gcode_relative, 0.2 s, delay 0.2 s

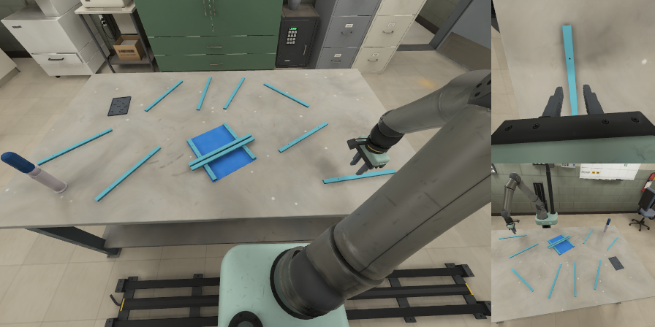R 396 -276 76, 1 0 -100, 99 15 1, 34. Base. Camera 5 149 671, 57 -1 -82, -2 -100 0

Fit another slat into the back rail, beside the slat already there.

G91 G1 X-2.6 Y2.4 Z-28.3 A0.0 B0.0 C-0.5 S34.4
